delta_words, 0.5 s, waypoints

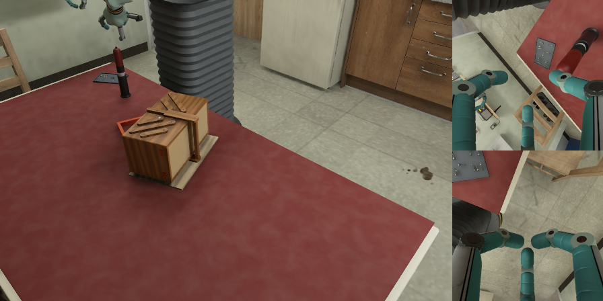R -724 546 1865, -10 99 -2, -68 -5 73, 12, tips 0 -14 132, 12 7 132, -12 7 133. L -456 530 1520, -23 75 62, 39 66 -64, 65, tips 0 42 146, 34 -20 146, -34 -20 146. Base. Camera 835, 0 61 79, 100 1 0

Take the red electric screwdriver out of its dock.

R close 1t500500500i500500500m500501500 L left 5 down 2 near 1 tipnear 16 cw 20 tipleft 5 close 46t500482492i481511489m519511490 B500500500
